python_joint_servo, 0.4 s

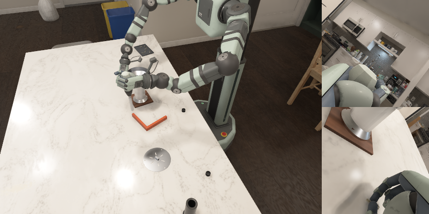R joints 87 3 23 56 -11 -11 -64, 598 -31 769, 6 0 -100, 51 86 3, 0, tips 14 34 90, 17 45 92, 6 37 55, -8 36 49. L joints 71 55 75 84 -50 25 -18, 678 306 1081, 78 -60 15, -58 -80 -17, 0, tips 29 -49 89, 17 -31 66, 4 -29 63, -7 -25 60. Torso joints 767. Base. Camera 732 1052 1613, -23 -68 -70, -95 32 -1
right.servo_j([1.517, 0.050, 0.409, 0.978, -0.197, -0.193, -1.118])
right.gripper.move(0.000)
right.move_thumb(0.014, 0.034, 0.090)
right.move_index(0.017, 0.045, 0.092)
right.move_middle(0.006, 0.037, 0.055)
right.move_ring(-0.008, 0.036, 0.049)
left.servo_j([1.234, 0.963, 1.302, 1.462, -0.877, 0.433, -0.308])
left.gripper.move(0.000)
left.move_thumb(0.029, -0.049, 0.089)
left.move_index(0.017, -0.031, 0.066)
left.move_middle(0.004, -0.029, 0.063)
left.move_ring(-0.007, -0.025, 0.060)
torso.move(0.767)
base.move(0.000, 0.000, 0.000)

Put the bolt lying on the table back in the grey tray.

right.servo_j([1.522, 0.070, 0.399, 0.995, -0.228, -0.204, -1.143])
right.move_thumb(0.017, 0.046, 0.084)
right.move_index(0.018, 0.035, 0.084)
right.move_middle(0.006, 0.038, 0.053)
right.move_ring(-0.008, 0.036, 0.048)
left.servo_j([1.238, 0.967, 1.301, 1.469, -0.870, 0.436, -0.311])
left.move_thumb(0.027, -0.060, 0.082)
left.move_index(0.016, -0.037, 0.043)
left.move_middle(0.005, -0.035, 0.040)
left.move_ring(-0.008, -0.034, 0.037)
